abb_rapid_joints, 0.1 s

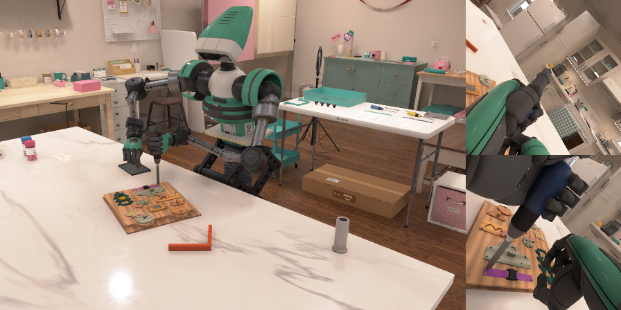R joints 84 56 -98 111 57 -18 21, 520 -56 92, 22 28 -94, 59 73 35, 3, tips 17 34 107, 18 60 108, 6 43 74, -10 40 66, -22 39 59. L joints 38 19 -70 113 123 82 -11, 516 -33 223, 85 -51 8, -51 -86 -1, 0, tips 65 -95 80, 22 -37 73, 5 -36 73, -11 -30 66, -28 -39 71. Torso joints 225. Base. Camera 1409 1269 713, -70 -63 -34, -68 74 2
T_ROB_R: MoveAbsJ [84.3,55.5,-97.9,110.6,57.2,-18.3,20.8], vmax, fine, tool0;
T_ROB_R: g_MoveTo 3.1;
T_ROB_R: Set_thumb [17.4,33.6,106.6];
T_ROB_R: Set_index [18.4,60.0,108.1];
T_ROB_R: Set_middle [6.4,43.3,73.9];
T_ROB_R: Set_ring [-10.2,40.1,65.7];
T_ROB_R: Set_little [-21.7,39.2,59.1];
T_ROB_L: MoveAbsJ [38.0,18.6,-69.7,112.7,123.0,81.5,-11.0], vmax, fine, tool0;
T_ROB_L: g_MoveTo 0.0;
T_ROB_L: Set_thumb [64.9,-95.2,79.7];
T_ROB_L: Set_index [21.9,-37.0,72.8];
T_ROB_L: Set_middle [4.9,-36.5,73.3];
T_ROB_L: Set_ring [-10.8,-29.6,65.9];
T_ROB_L: Set_little [-27.9,-39.2,71.0];
Set_torso [225.1];
Set_base [0.0,0.0,0.0];

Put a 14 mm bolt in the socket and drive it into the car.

T_ROB_R: g_MoveTo 2.9;
T_ROB_R: Set_thumb [18.1,34.5,106.5];
T_ROB_R: Set_index [18.4,59.9,108.1];
T_ROB_R: Set_middle [6.3,42.8,73.5];
T_ROB_R: Set_ring [-10.2,40.4,65.4];
T_ROB_R: Set_little [-21.6,39.2,59.1];
T_ROB_L: MoveAbsJ [38.1,18.5,-69.4,113.3,123.6,81.7,-12.1], vmax, fine, tool0;
T_ROB_L: Set_thumb [64.8,-95.7,79.8];
T_ROB_L: Set_index [22.0,-38.8,67.7];
T_ROB_L: Set_middle [4.9,-38.3,67.9];
T_ROB_L: Set_ring [-10.9,-30.9,61.2];
T_ROB_L: Set_little [-28.0,-39.7,68.2];
